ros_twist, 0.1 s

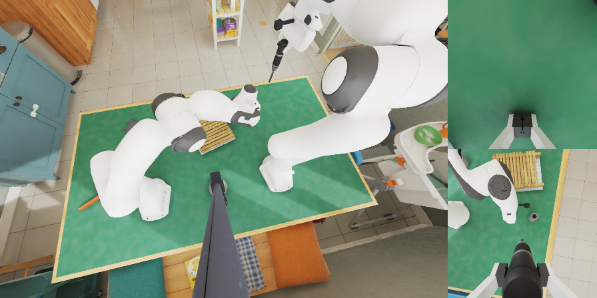R 509 -412 424, -7 39 -92, 98 17 0, 36. L 413 -256 14, 0 0 -100, 22 -98 -1, 2. Camera -105 -12 887, 35 -7 -93, -21 -98 0

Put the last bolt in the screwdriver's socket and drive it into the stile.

right_twist: {linear: {x: 0.000, y: 0.000, z: 0.000}, angular: {x: 0.00, y: 0.00, z: 0.00}}
right_gripper: {position: 0.000}
left_twist: {linear: {x: 0.000, y: 0.000, z: 0.000}, angular: {x: 0.00, y: 0.00, z: 0.00}}
left_gripper: {position: 0.005}
